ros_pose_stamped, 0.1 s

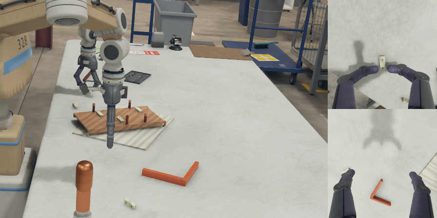R 370 -290 133, 0 0 -100, 0 100 0, 126, tips 0 -74 146, 0 74 147. L 293 368 15, 0 0 -100, 74 -67 0, 17, tips 0 18 128, 0 -16 127. Base. Camera 319 -1655 739, 13 92 -36, 99 -11 9
right_pose: {position: {x: 0.3704, y: -0.2896, z: 0.1325}, orientation: {x: 0.001, y: -1.000, z: 0.001, w: 0.001}}
right_gripper: {position: 0.1261}
right_thumb: {thumb_x: 0.0000, thumb_y: -0.0744, thumb_z: 0.1461}
right_index: {index_x: 0.0000, index_y: 0.0737, index_z: 0.1467}
left_pose: {position: {x: 0.2932, y: 0.3678, z: 0.0154}, orientation: {x: -0.914, y: -0.406, z: 0.001, w: 0.001}}
left_gripper: {position: 0.0174}
left_thumb: {thumb_x: 0.0000, thumb_y: 0.0182, thumb_z: 0.1279}
left_index: {index_x: 0.0000, index_y: -0.0158, index_z: 0.1275}
base: {forward: 0.0000, left: 0.0000, turn_left: 0.000}

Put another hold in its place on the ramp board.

right_pose: {position: {x: 0.3702, y: -0.2898, z: 0.1320}, orientation: {x: 0.000, y: -1.000, z: 0.002, w: 0.001}}
right_index: {index_x: 0.0000, index_y: 0.0736, index_z: 0.1468}
left_pose: {position: {x: 0.2924, y: 0.3672, z: 0.0021}, orientation: {x: -0.914, y: -0.406, z: 0.000, w: -0.001}}
left_gripper: {position: 0.0234}
left_thumb: {thumb_x: 0.0000, thumb_y: 0.0207, thumb_z: 0.1298}
left_index: {index_x: 0.0000, index_y: -0.0202, index_z: 0.1305}
base: {forward: 0.0000, left: 0.0003, turn_left: 0.000}
